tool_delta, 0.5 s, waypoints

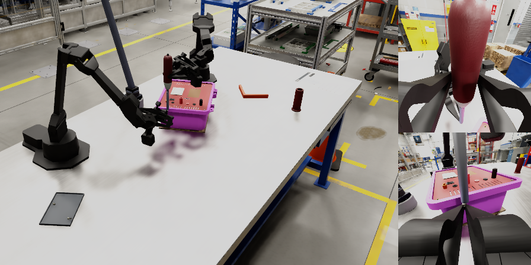R -113 741 1375, 40 29 87, 91 3 -42, 2. L -104 578 1386, -79 25 -56, -58 0 82, 35. Camera 852, 2 52 86, 100 -3 0

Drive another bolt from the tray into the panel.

R503502500501500500498 L500500500500500500490
